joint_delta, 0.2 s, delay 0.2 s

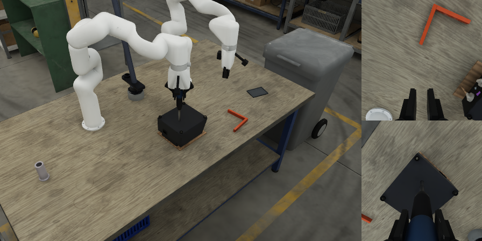R joints 29 2 5 103 1 74 80, 468 -51 299, 1 2 -100, -72 -70 -2, 34. L joints 7 -19 -3 131 -1 67 33, 440 308 259, 2 -1 -100, 48 -87 1, 14. Camera 1377 -847 1172, -57 50 -65, 66 75 1

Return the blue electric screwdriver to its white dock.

R456362463654504485524466 L500499500500500500500500
